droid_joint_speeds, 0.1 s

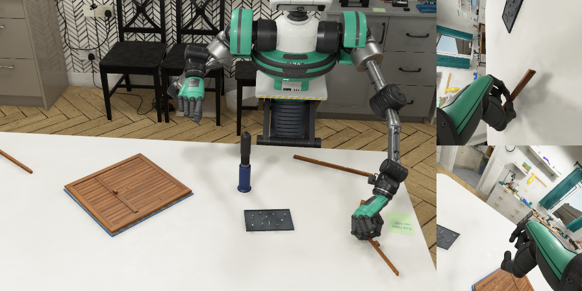R joints 38 41 0 118 38 -88 19, 556 -308 287, 28 3 -96, 96 0 28, 11, tips 17 28 106, 18 65 108, 7 43 74, -10 40 66, -21 39 59. L joints 65 23 -52 41 82 -39 -87, 742 214 18, 53 19 -83, -34 94 0, 0, tips 19 -38 106, 20 -52 108, 7 -45 63, -10 -43 56, -22 -42 51. Torso joints 230. Base. Camera 1851 -124 1027, -84 -8 -53, -9 100 0

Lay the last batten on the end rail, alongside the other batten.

[0.28, -0.20, -0.30, 0.06, -0.56, -0.34, 0.77, 0.89, 0.000, 0.000, 0.000, 0.000, 0.000, 0.000, 0.000, 0.000, 0.000, 0.000, 0.000, 0.000, 0.000, 0.000, 0.000, 0.06, 0.40, -0.39, 0.73, -0.18, 0.11, 1.03, 1.00, 0.000, 0.000, 0.000, 0.000, 0.000, 0.000, 0.000, 0.000, 0.000, 0.000, 0.000, 0.000, 0.000, 0.000, 0.000, 0.000, 0.000, 0.000, 0.00]
